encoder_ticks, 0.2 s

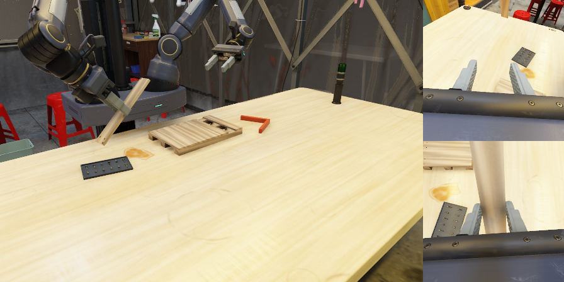R joints -2 42 -35 71 42 86 -132, 541 -252 238, 0 66 -75, 99 9 7, 38. L joints 55 24 42 117 49 49 -125, 442 145 281, 32 -88 -35, -94 -35 1, 53. Torso joints 515. Base. Camera 1278 -555 477, -71 58 -40, 63 78 0
2023,2530,1645,2856,2528,3025,545,38,2671,2317,2527,3374,2607,2601,631,53,515,0,0,2048

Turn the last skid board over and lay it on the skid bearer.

2021,2499,1689,2925,2583,3036,553,30,2637,2523,2520,3310,2558,2655,538,53,515,0,0,2048
